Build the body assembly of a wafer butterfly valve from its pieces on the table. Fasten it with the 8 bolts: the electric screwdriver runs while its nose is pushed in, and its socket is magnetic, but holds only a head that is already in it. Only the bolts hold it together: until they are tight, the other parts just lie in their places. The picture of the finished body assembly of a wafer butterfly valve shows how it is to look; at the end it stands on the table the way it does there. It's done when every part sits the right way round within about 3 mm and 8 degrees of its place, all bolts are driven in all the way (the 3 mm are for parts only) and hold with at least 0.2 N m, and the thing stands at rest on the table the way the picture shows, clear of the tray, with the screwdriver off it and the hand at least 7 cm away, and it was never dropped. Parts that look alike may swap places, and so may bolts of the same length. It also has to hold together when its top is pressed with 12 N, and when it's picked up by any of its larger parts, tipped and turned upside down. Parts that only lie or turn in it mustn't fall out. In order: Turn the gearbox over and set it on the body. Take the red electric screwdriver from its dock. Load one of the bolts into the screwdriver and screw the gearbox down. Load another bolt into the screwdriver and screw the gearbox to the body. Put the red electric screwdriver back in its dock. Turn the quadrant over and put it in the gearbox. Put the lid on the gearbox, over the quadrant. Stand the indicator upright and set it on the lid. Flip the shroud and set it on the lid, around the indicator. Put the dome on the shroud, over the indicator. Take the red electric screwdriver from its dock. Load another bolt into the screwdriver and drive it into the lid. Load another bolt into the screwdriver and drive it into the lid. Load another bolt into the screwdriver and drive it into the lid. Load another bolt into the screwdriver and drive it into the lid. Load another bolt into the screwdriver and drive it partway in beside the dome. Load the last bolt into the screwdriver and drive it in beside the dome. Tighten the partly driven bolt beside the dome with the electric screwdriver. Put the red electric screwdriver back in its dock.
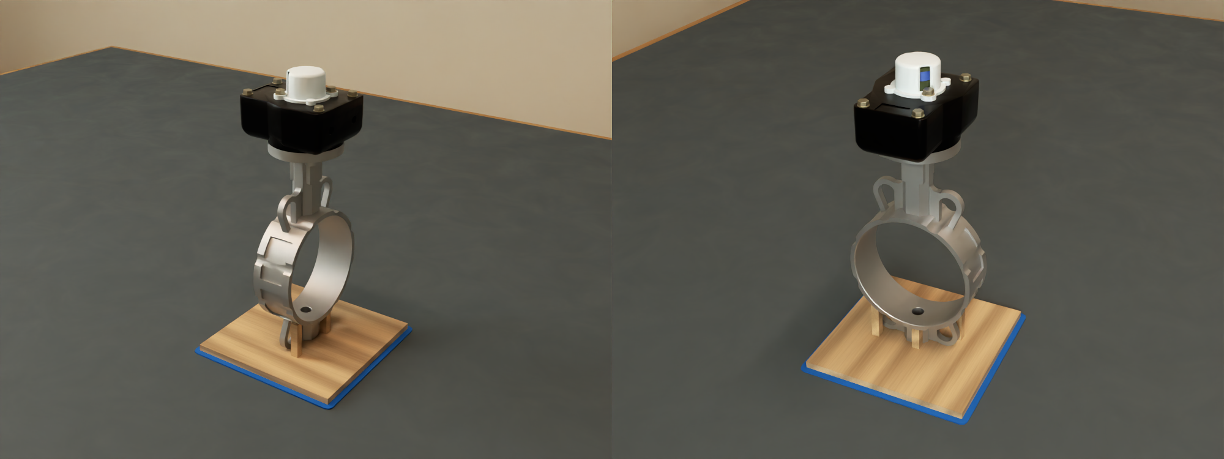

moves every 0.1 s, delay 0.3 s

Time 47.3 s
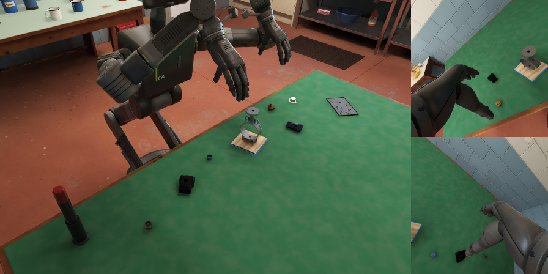C539 R519609446499600499568500426096t515488623i521606624m504606625r487607622l472604602e439602442 L568633545500600500432501574096t515512623i521394624m504394625r487393622l472396602e572639615

R501482498501500500500e495474506 L500480498e495478503
R500490498 L500489498501500500500e496487501
R500497498 L499496499
hold
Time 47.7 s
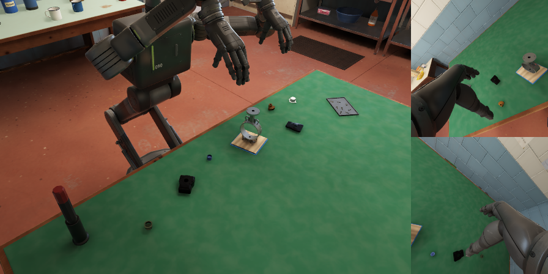C539 R518597446500600499567499426096t515488623i521606624m504606625r487607622l472604602e435587446 L568621545501600499432501574096t515512623i521394624m504394625r487393622l472396602e570626618

L499499500500500500500
R498497500500500500500
hold
hold
